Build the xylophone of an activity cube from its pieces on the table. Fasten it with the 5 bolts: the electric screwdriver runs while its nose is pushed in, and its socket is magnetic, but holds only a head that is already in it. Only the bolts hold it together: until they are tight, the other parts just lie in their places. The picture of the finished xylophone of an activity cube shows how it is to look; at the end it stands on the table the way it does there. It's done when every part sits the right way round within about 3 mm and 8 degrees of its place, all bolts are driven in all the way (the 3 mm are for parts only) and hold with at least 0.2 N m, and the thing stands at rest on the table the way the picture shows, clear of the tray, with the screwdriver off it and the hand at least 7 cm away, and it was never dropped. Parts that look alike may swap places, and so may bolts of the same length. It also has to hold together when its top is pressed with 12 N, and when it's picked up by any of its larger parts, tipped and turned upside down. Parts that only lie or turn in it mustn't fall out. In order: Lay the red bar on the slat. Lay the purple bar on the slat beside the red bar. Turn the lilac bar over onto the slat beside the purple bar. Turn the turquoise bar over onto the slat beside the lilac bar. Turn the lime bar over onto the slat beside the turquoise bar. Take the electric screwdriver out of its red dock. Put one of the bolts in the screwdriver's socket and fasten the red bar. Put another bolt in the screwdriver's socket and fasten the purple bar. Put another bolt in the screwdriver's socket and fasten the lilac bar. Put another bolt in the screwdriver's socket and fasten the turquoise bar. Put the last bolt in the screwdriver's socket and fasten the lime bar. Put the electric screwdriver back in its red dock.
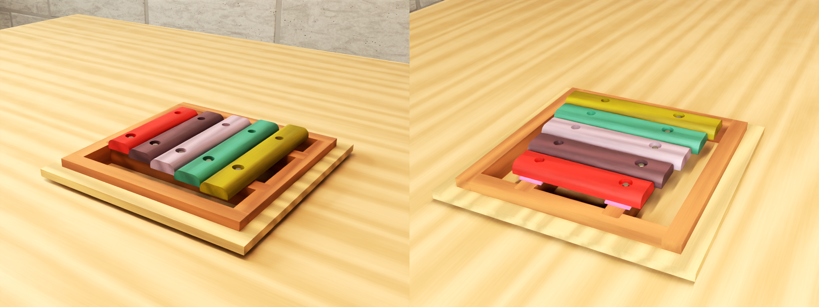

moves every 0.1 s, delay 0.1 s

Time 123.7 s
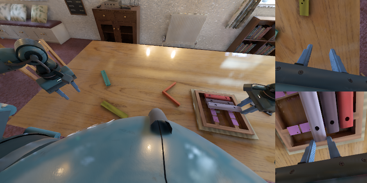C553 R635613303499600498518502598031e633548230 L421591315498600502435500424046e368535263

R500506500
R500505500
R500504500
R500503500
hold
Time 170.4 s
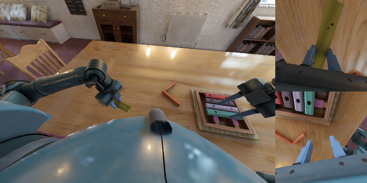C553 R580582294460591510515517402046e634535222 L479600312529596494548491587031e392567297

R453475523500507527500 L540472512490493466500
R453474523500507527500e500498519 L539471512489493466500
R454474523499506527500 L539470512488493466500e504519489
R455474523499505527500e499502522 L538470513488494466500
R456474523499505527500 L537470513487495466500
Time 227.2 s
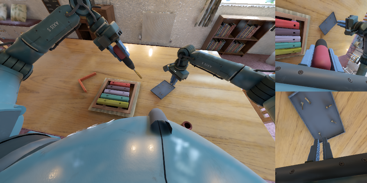C553 R558615352501600498449502586010e599552290 L486561348556582487580442483035e399545310

R501500500500493500500
hold
hold
R500500500500500500500
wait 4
R500502500500500500505
R499507500
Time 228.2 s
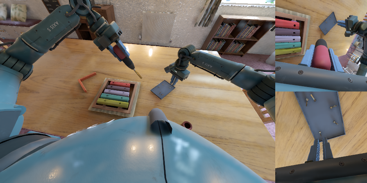C553 R559616352501600498443502582010e599552290 L486561348556582487580442483035e399545310

R498512500
R498513500
R499512501
R500509501
R500508500
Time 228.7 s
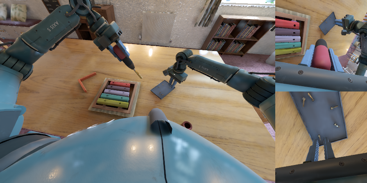C553 R558622352501600497443503582015e597555290 L486561348556582487580442483035e399545310

R500506500500500500503
R500504500
R500503500500500500494
hold
hold
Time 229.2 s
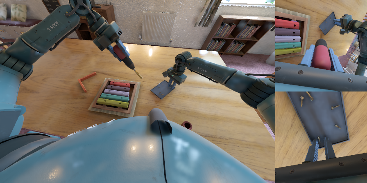C553 R558624353501600498443502582012e597556291 L486561348556582487580442483035e399545310

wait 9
R500501499500500500488
hold
hold
hold
hold
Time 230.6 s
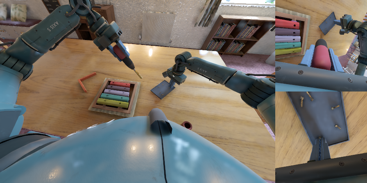C553 R558624352501600498443502582002e597556290 L486561348556582487580442483035e399545310

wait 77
R501499500
R501493500
R500484499500501500500
R497474498501503502500
R493472496501506506500 L502499499
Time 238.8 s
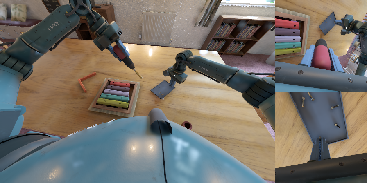C553 R558619352500600498444502583002e599554290 L486561348556582487580442483035e399545310

R485479491501513514500 L508498498
R477488486500519521500 L514498498
R473492484499522525500 L519498497
R471492484497523526500 L519500497
R471492483495523527500 L516503496
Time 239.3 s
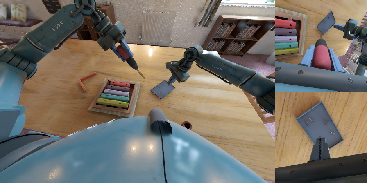C553 R546610346468595503474488596002e608558281 L493560346556582487580442483035e403545313

R471491484493522528500 L511505497
R470490485491519527500 L507505498
R468490489492515523500 L505505499
R467490495494510515500 L503504500
R469491500497505507500 L502502500
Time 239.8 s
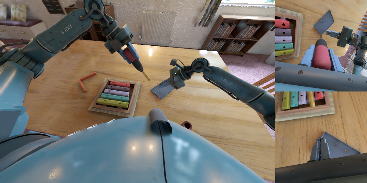C553 R528605339431572510513499599002e611567273 L498564345556582487580442483035e405547314

R476494502499502503500 L501501500
R485496502 L501501499
R494498501
hold
hold
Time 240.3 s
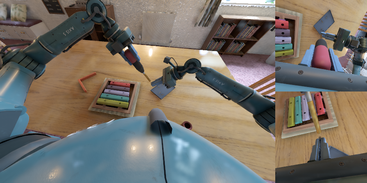C553 R519602340428569511516501599002e608568276 L498564345556582487580442483035e406547315

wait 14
L501499500
L501502499
L502504498
L502504498
R500499500 L502502499
